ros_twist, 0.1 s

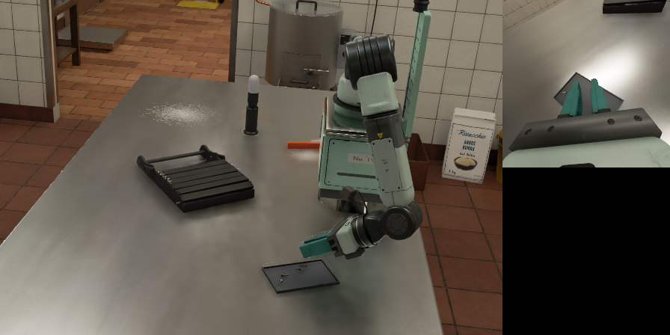R 111 401 67, 81 -23 -54, -33 -94 -9, 20. Camera 143 1740 874, 7 -90 -42, -99 -11 6

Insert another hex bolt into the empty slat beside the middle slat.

twist: {linear: {x: -0.050, y: 0.000, z: -0.075}, angular: {x: -0.21, y: -0.03, z: 0.33}}
gripper: {position: 0.020}
